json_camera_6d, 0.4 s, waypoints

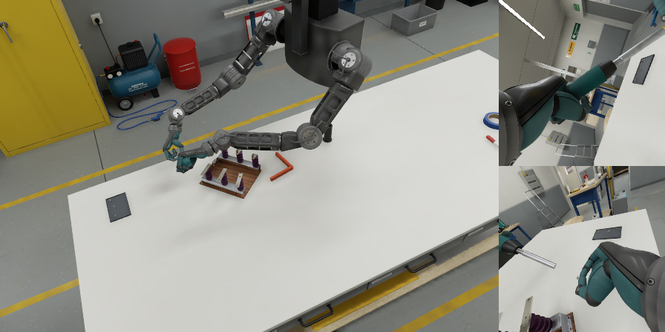R -326 -27 1757, 54 84 -4, -83 53 -20, 0, tips 18 39 105, 19 52 108, 6 44 66, -10 42 59. L -277 39 1530, -35 94 -1, 90 34 26, 0, tips 36 -63 103, 20 -36 70, 5 -34 70, -9 -32 64. Base. Camera 1340, -8 -69 -71
{"right": {"position": [-0.326, -0.027, 1.757], "rotation": [0.150, -0.145, -0.978, -0.825, 0.526, -0.205], "gripper": 0.000, "thumb": [0.018, 0.039, 0.105], "index": [0.019, 0.052, 0.108], "middle": [0.006, 0.044, 0.066], "ring": [-0.010, 0.042, 0.059]}, "left": {"position": [-0.277, 0.039, 1.530], "rotation": [-0.249, -0.083, 0.965, 0.902, 0.343, 0.262], "gripper": 0.000, "thumb": [0.036, -0.063, 0.103], "index": [0.020, -0.036, 0.070], "middle": [0.005, -0.034, 0.070], "ring": [-0.009, -0.032, 0.064]}, "base": [0.000, 0.000, 0.000]}

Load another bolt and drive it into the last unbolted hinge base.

{"right": {"position": [-0.326, -0.027, 1.756], "rotation": [0.150, -0.145, -0.978, -0.825, 0.526, -0.205], "gripper": 0.000, "thumb": [0.018, 0.041, 0.105], "index": [0.020, 0.050, 0.106], "middle": [0.006, 0.045, 0.066], "ring": [-0.010, 0.042, 0.059]}, "left": {"position": [-0.286, 0.036, 1.559], "rotation": [-0.255, -0.086, 0.963, 0.898, 0.348, 0.268], "gripper": 0.000, "thumb": [0.034, -0.065, 0.102], "index": [0.022, -0.044, 0.057], "middle": [0.005, -0.045, 0.059], "ring": [-0.009, -0.041, 0.053]}, "base": [0.000, 0.000, 0.000]}
